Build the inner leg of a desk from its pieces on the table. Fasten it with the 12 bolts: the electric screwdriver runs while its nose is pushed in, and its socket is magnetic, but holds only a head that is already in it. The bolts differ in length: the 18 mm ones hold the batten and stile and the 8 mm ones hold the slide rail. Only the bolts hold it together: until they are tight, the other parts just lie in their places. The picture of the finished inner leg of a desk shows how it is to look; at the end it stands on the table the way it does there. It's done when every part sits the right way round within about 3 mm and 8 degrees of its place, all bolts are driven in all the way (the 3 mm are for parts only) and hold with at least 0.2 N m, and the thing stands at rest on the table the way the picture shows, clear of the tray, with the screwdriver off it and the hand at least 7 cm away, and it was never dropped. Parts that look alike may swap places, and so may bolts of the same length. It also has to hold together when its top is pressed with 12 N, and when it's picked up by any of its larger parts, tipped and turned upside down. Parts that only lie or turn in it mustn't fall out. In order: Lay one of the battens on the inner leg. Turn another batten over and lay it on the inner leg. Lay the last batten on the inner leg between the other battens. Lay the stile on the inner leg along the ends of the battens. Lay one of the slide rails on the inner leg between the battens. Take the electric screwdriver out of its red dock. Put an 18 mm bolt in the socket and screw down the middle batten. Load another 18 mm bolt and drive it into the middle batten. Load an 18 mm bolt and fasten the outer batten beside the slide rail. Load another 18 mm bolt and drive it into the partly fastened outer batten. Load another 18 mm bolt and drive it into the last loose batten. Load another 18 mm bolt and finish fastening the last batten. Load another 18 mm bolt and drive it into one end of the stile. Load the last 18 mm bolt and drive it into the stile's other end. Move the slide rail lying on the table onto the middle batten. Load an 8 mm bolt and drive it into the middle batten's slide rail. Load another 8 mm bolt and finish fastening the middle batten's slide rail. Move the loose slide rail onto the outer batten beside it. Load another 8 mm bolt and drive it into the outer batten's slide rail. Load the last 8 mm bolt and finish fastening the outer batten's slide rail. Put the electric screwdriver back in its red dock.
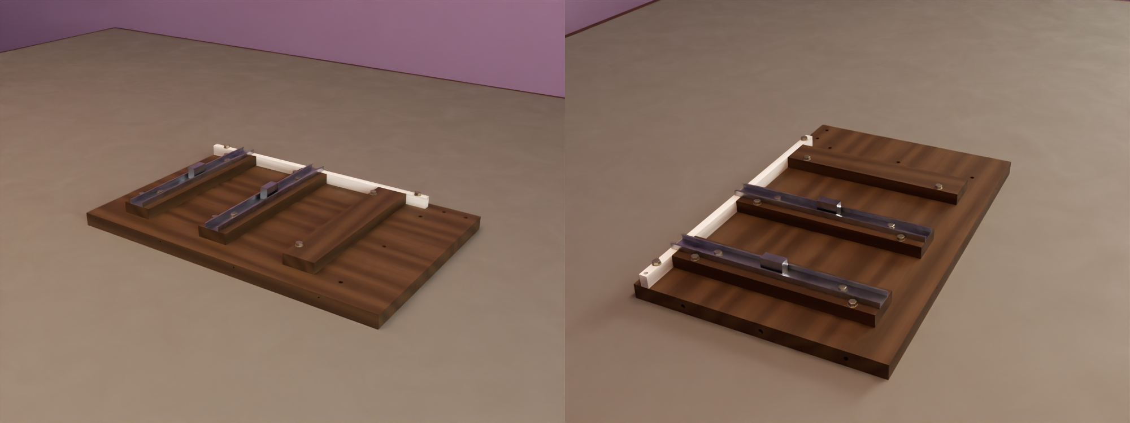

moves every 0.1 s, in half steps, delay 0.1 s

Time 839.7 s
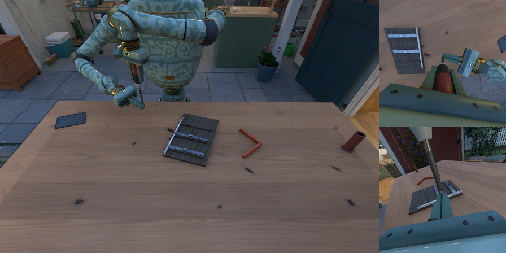C544 R448637422584522450448500414002e351614501 L448602422499600500414499551031e517560441

L502504501
L502504501
L500502500
L500502500
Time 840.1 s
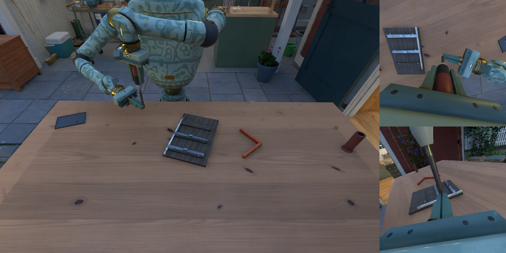C544 R448637422584522450448500414002e351614501 L448603422499600500414499551031e517561440

hold
hold
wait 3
L501500503500504500500
L502498504500522500500
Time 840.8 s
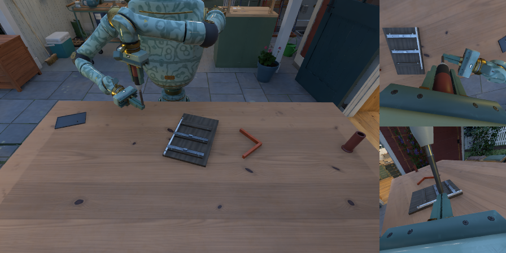C544 R448637422584522450448500414002e351614501 L448603422499600500415499552031e517561440

L501498506500540500500
L498500503500550500500
L496500502501552498500
L497500498500550500500
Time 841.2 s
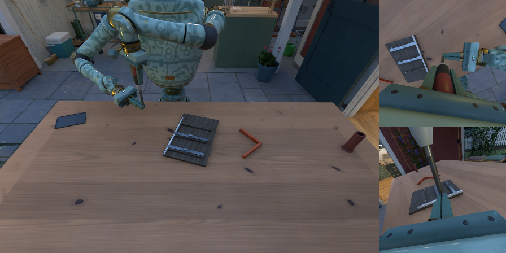C544 R448637422584522450448500414002e351614501 L448603422500600500437500578031e516564440

L499500497500550500500
L503500499500550500500
L505498503499542502500
L502498504499502502500
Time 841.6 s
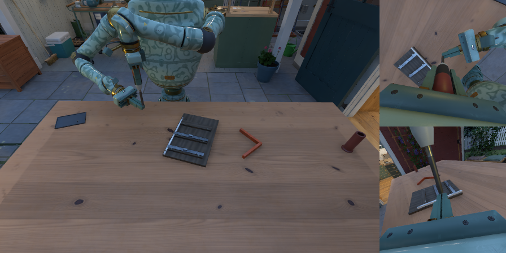C544 R448637422584522450448500414002e351614501 L448603422499600500469500595031e516568441

L501498503500458500500
L499498502500434500500
L497498501500428500500e502480501
L500498500500426500500
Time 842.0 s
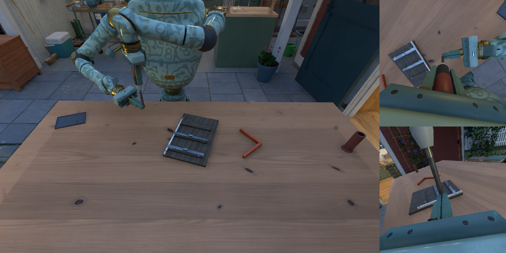C544 R448637422584522450448500414001e351614501 L448603422500600500433500575031e516564440

L500498500500426500500
L502498501500426500500
L503498502500426500500
L503496502498428499500
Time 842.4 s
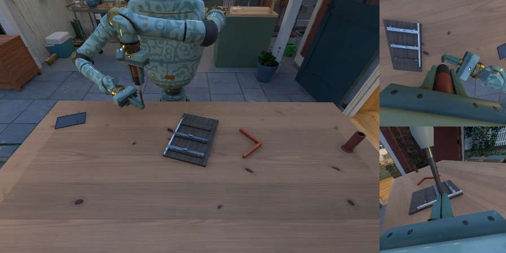C544 R448637422584522450448500414001e352614501 L448603422499600500404499527031e518559441

L502496504498434499500
L501498503
L500500500500500500500
L500498500501524498500
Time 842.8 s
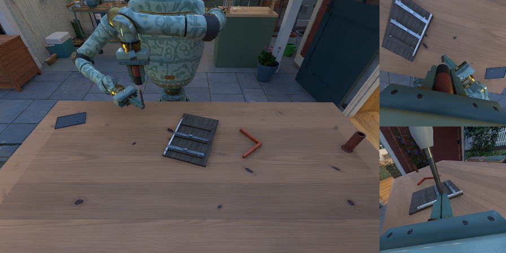C544 R448637422584522450448500414001e352614501 L448603422499600500400499501031e518556441

L500496500501532498500
L501496503500522500500
L501496503
hold
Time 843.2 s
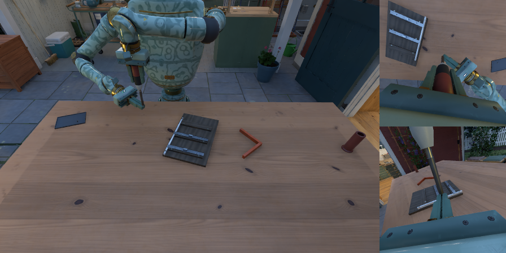C544 R448637422584522450448500414002e352614501 L448603422499600500401499516031e518557441

hold
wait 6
R501500503500500500522
hold
R500500500
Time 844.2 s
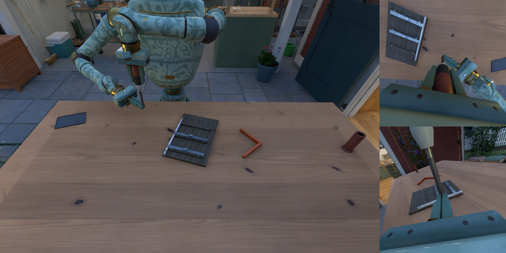C544 R448637423584522450448500414021e352614501 L448603422500600500401500516031e518557441

hold
R494500506 L507496497
R483500513 L518496490
R464502520507502500500 L532502478500502500500
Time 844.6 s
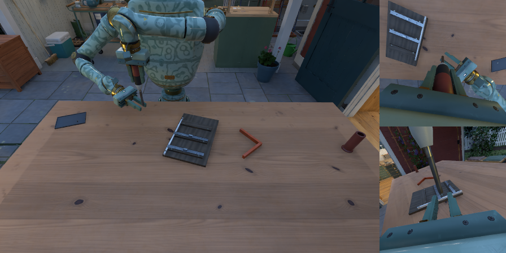C544 R447637423584522450448500414024e351614503 L449603422500600500401500516031e519557441

R445504528515504498500 L550514465500504500500
R439508526529508494500 L560530452500504500500
R446512516546512491500 L562542449500506500500
R449514506558518489503 L561550446500506500500
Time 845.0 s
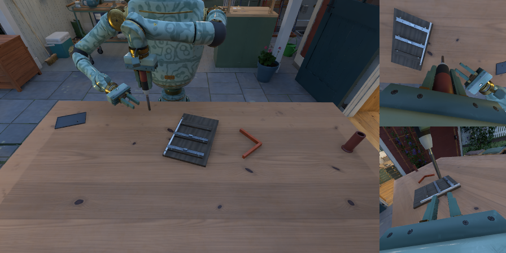C544 R436638428582528450445516418024e344605510 L460608413499600500402499519031e528564439

R449514506564522488500 L562552444500506500500
R449516506564524488496 L563552447500506500500
R450518505563526489500 L562550449498506499500
R449520504562530491500 L560550448498506499500
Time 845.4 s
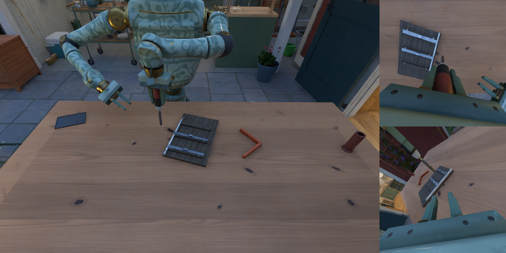C544 R425642430577543453437555445021e339592508 L473619401499600500403499523031e535573439

R447518502559534492500 L559548447500506500500
R447516505559536492500 L549540455500504500500
R447516505559536492500 L534526472498504499500
R447516505556538492503 L518512485
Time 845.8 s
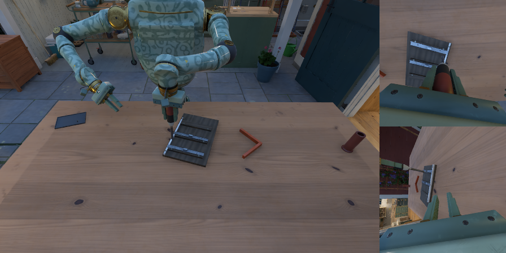C544 R413646431570558458433574492021e336584508 L484629390500600501404499527031e538580440

R447516505555542494500
R449514504553544495494
R449514506551546496500
R449516506550548498500
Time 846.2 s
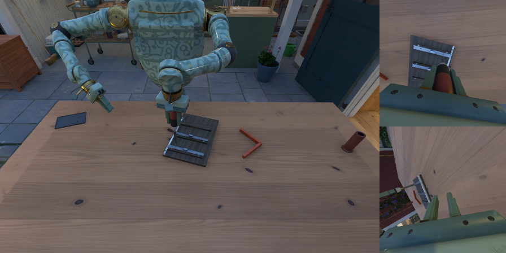C544 R402649431560571463443570542018e336580508 L486631389500600500404500528031e538580440

R447516505548550499500
R447516505548552499500
R447514505545554499500
R449512506541554502497
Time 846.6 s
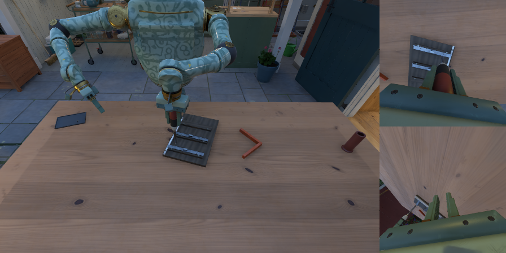C544 R391653433549582470469548582018e335578508 L486631389500600500404500528031e538580440

R449512504540556504500
R449512504539558505500
R447514502536560506500
R447514502534560507500
